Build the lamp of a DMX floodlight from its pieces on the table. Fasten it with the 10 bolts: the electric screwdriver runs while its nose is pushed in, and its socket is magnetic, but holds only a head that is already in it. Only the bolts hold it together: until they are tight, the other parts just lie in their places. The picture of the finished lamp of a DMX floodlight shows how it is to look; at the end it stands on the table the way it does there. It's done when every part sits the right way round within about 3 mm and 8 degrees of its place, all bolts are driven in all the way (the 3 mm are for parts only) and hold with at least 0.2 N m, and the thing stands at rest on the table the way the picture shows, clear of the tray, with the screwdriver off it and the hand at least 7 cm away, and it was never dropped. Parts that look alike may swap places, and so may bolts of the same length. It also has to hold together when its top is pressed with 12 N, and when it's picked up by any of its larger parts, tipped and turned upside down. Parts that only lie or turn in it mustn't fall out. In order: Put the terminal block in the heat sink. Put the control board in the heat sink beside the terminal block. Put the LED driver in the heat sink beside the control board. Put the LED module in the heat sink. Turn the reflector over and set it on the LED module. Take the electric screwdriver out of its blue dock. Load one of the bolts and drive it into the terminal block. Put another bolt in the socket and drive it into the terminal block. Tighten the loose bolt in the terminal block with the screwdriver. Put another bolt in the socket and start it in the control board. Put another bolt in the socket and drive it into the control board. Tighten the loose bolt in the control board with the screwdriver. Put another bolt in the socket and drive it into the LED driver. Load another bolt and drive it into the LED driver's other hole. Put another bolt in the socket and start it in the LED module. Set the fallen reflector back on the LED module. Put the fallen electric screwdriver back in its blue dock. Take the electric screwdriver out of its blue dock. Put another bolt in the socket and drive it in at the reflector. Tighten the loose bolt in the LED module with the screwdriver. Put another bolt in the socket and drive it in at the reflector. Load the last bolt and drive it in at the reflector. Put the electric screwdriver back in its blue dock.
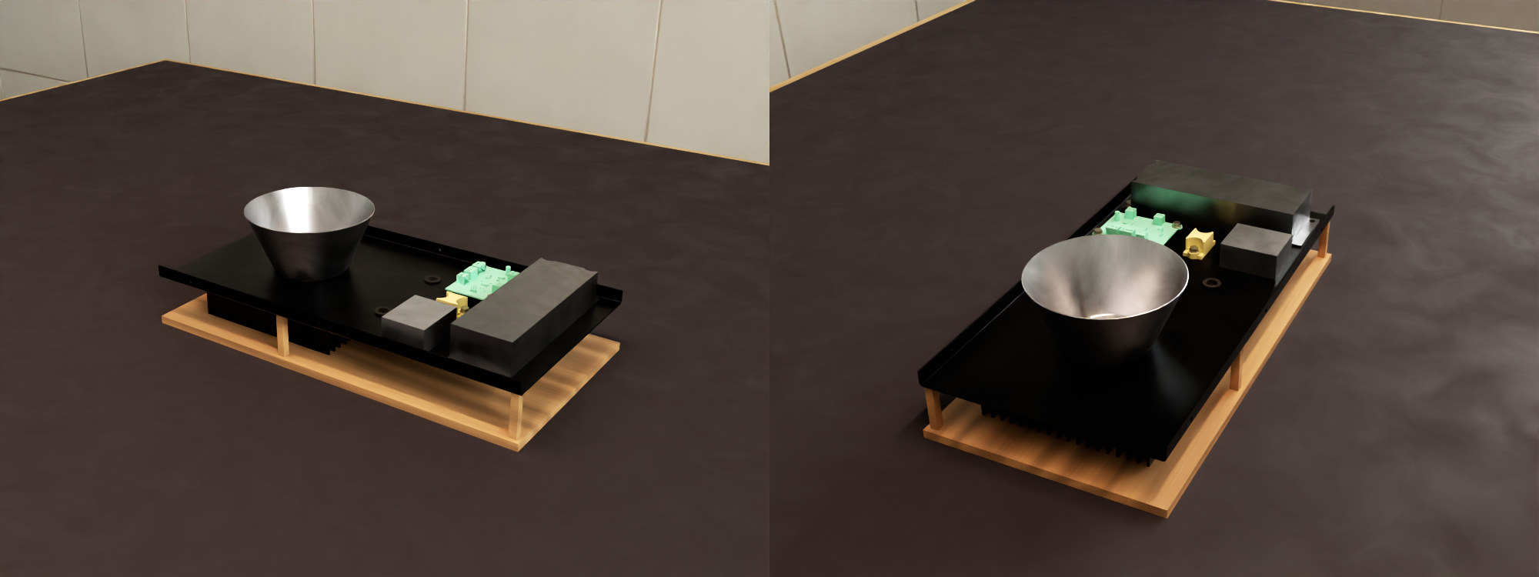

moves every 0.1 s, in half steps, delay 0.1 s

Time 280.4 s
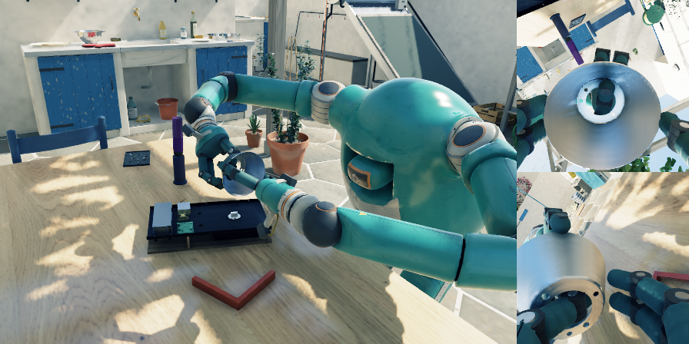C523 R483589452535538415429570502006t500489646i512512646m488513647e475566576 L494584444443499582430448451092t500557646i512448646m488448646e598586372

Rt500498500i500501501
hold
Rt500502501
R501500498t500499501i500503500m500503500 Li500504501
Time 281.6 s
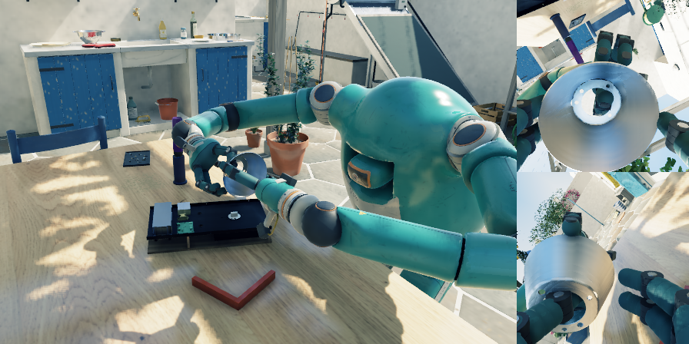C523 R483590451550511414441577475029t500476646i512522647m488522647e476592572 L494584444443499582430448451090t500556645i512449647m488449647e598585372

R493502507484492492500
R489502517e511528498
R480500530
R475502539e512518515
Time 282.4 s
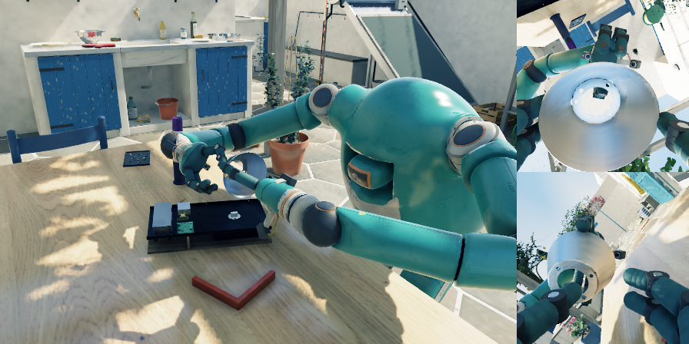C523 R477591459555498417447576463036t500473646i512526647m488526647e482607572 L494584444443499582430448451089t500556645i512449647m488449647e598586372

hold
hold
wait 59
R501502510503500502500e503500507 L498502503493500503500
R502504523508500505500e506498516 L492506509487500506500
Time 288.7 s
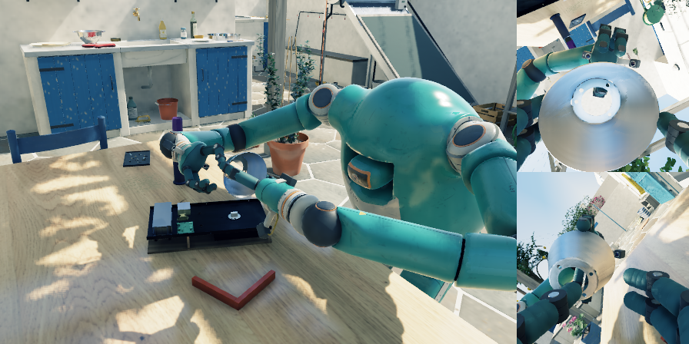C523 R476591460556498417447576463036t500473646i512526647m488526647e482608572 L494584444443499582430448451089t500556645i512449647m488449647e598586372

R503510550520500513500 L482510520475500510500
R502516573529500521500 L474516526464502512500
R499518593535498527500 L468518534452506514500
R497520600539498528500 L468522539446510517500
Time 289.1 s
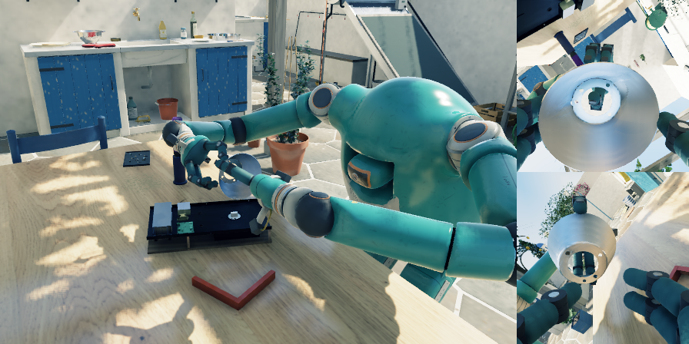C523 R477593470555514418440575473036t500473646i512526647m488526647e483602581 L490587448443510582434436462089t500556645i512449647m488449647e593580372

R492520604542498530500 L468524541443514518500
R487522604544498531500 L469524540444516516500
R482522601542498530500 L472524539445518514500
R476524599542496530500 L475524541446522513500
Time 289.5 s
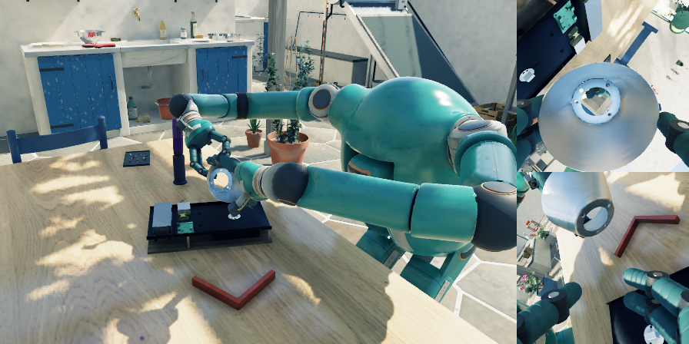C523 R475599492548549428424565494036t500473646i512526647m488526647e486584597 L484593456448536578441419498089t500555645i512449647m488449647e580567377

R472524598544496531500 L477524542446526513500
R468524596544496531500 L480524542449528512500
R463524593544496531500 L486524543450530510500
R458524590544496531500 L489526546451532509500
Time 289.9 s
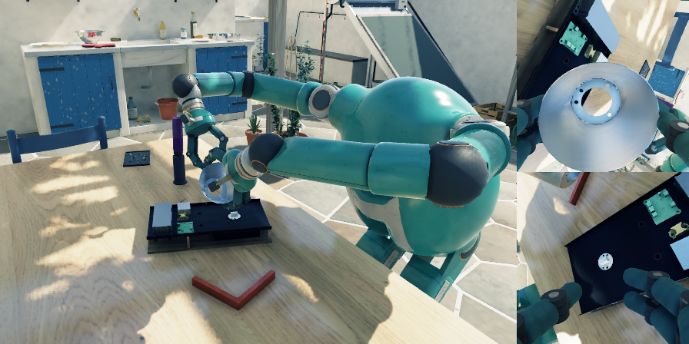C523 R469604511537576446413548508036t500473646i512526647m488526647e491568604 L479598464456557569451420534089t500555645i512449647m488449647e567556386

R453524586544496531500 L494526546452536507500e444458564
R450524584544498528500 L501526546453538505500
R447522578542498527500 L510526547456540505500
R451526568537496524500 L519534548458542502500
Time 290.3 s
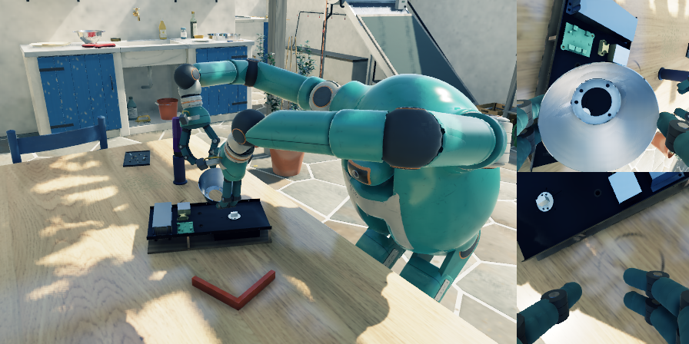C523 R458610533515596478403519517036t500473646i512526647m488526647e494560606 L478604474469579553472439575089t500556645i512449647m488449647e555547399

R460516550527496520500 L520526549460544500500
R474510533518498512500 L522526550462546496500
R486506517510500507500 L522530550464546493500
R494502506 L519532551465546491500
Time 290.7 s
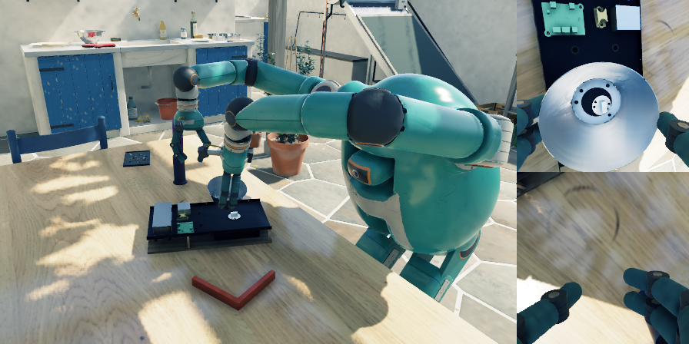C523 R449614545502600498402502518036t500473646i512526647m488526647e493560606 L482611484484593534500465594089t500555645i512449647m488449647e545544414

L514534545471544490500
L508538536478538490500
L501538520486524493500
L499532509
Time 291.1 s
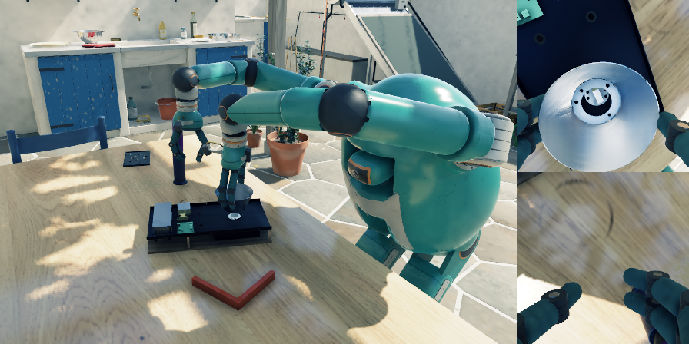C523 R448614546500600500402500518036t500473646i512526647m488526647e493560605 L485619493499599516529485594089t500555645i512449647m488449647e537547432

L499518502
L500506500
L500500500500500500500
hold
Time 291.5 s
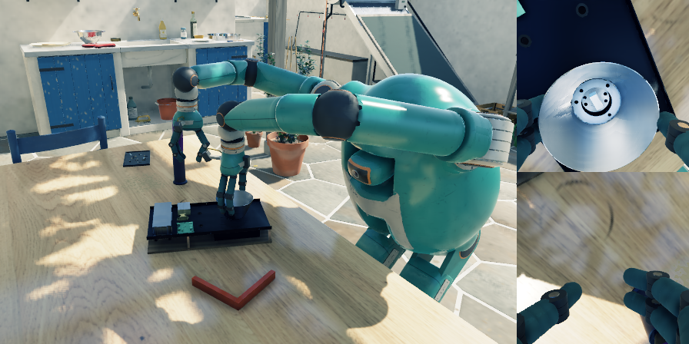C523 R448614546500600500402501518036t500473646i512526647m488526647e493560605 L485623494501599513533487594089t500555645i512449647m488449647e536550435

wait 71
L500502500
L498506499
L498508499501500503500
L498508499
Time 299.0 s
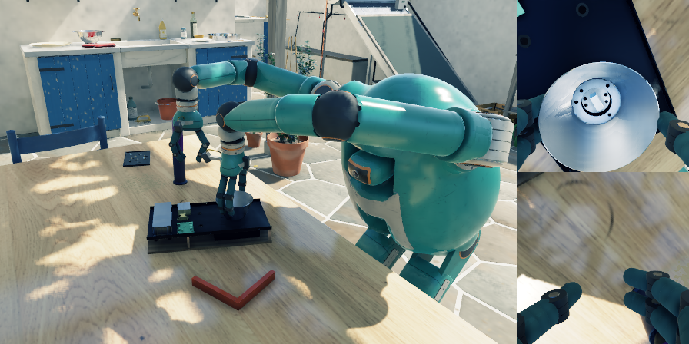C523 R448614546501600500402501518036t500473646i512526647m488526647e493560605 L485624494501599513533487594089t500555645i512449647m488449647e536550435

L501506498500500500500
L500504500
hold
hold
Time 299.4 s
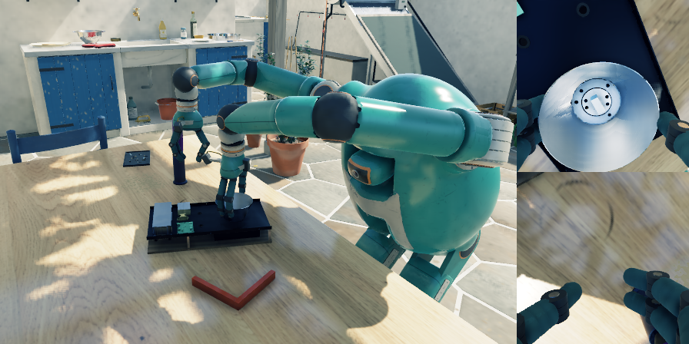C523 R448614546501600500402501518036t500473646i512526647m488526647e493560605 L485625494501599513533487594089t500555645i512449647m488449647e536551434

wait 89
Lt500495500i500503500
R497500491 Lt500498500i500501500m500501500
R491500477500498500500 Lt500501500i500499500m500499500
R478502457500494500500 Lt500502500i500498500m500498500
R468502436500492500500 Lt500503500i500497500m500497500
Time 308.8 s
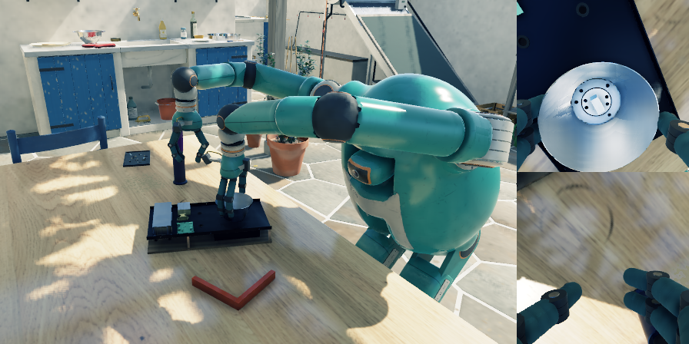C523 R447614544501600500401501517036t500473646i512526647m488526647e491563604 L485625494501599513533487594091t500556645i512448647m488448647e536551434

R461502417502492501500 Lt500504500i500496500m500496500
R457502408502492501500e446536407 Lt500509500i500489500m500489500
R458500403500490500500e452514404 L501490498t500510501i500485500m500485500
R459498406499490502500 L500478500i500487500m500487500
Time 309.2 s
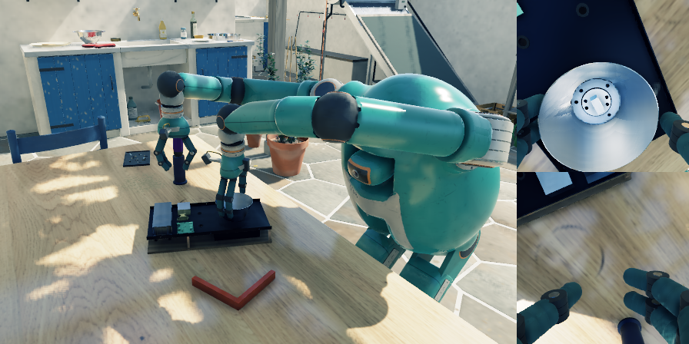C523 R439614527501600500401501511036t500473646i512526647m488526647e480573587 L485625494501599513533487594101t500561645i512443647m488443647e536551434

R460498412501490503500 L500460500t500506500
R461500420501492503500 L501448498
R471498438499494502500 L511448476
R481498459499496502500 L526452450
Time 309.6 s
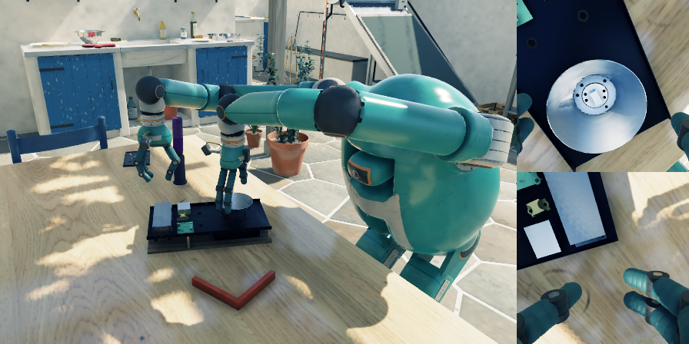C523 R431614508501600500400500504036t500473646i512526647m488526647e473575567 L485617494501599513533487594124t500571646i512430647m488430647e537547434

R490500482 L536458430
R497500493 L540464421e541466422
L540466416
R500500500500500500500 L540464416
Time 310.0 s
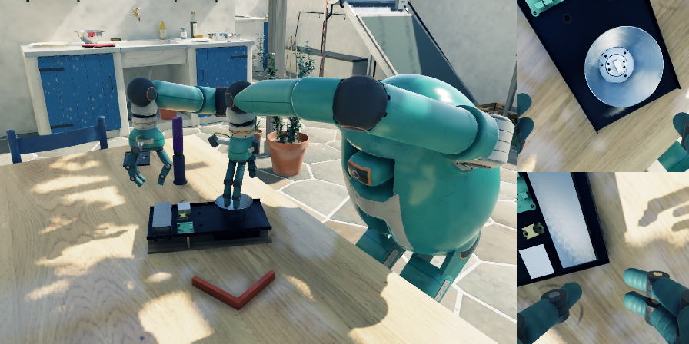C523 R428614503500600500400500502036t500473646i512526647m488526647e472575560 L492608480500599514533487594125t500571646i512430647m488430647e544540420

L539466423
L534470429
L526478445
L516486465e525488476
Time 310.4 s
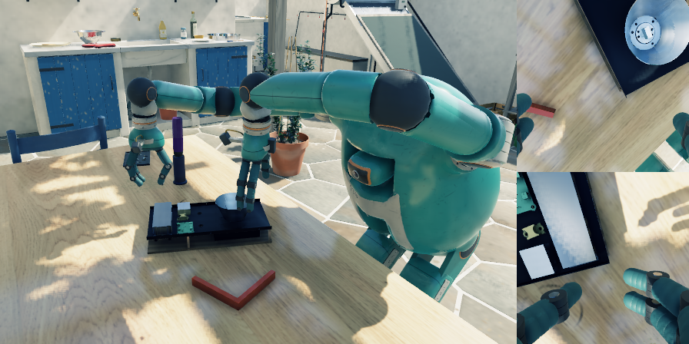C523 R428614502500600500400500502036t500473646i512526647m488526647e472575560 L500601464500599514533487594125t500571646i512430647m488430647e554536405

L508494484
hold
hold
hold
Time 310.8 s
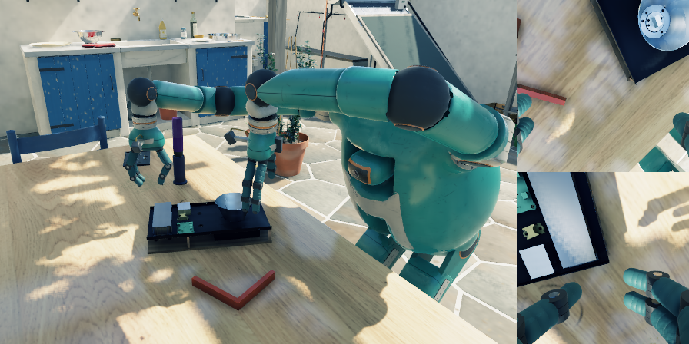C523 R428614503500600500400500502036t500473646i512526647m488526647e472574560 L503599459500599514533487594125t500571646i512430647m488430647e558534402

hold
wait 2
B500497500
B500494500
B500490500
